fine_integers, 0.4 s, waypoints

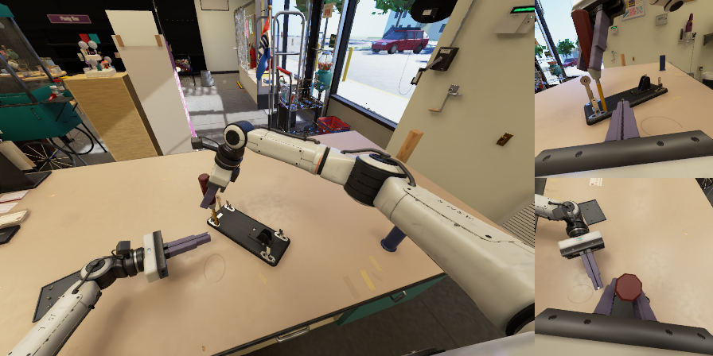R 583 69 153, 12 48 -87, 97 -24 -1, 30. L 510 91 57, 28 -94 -19, -96 -28 1, 2. Base. Head -14 40. Camera 152 -21 571, 75 -19 -64, -25 -97 0
58278,6945,15275,-21768,-16965,-5737,3047,51033,9090,5670,15815,-11742,12961,154,0,0,0,-2501,6922

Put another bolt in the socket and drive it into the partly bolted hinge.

58369,6923,15345,-21779,-16977,-5781,7,51048,9086,5655,15816,-11740,12958,0,1,2,4,-2499,6922
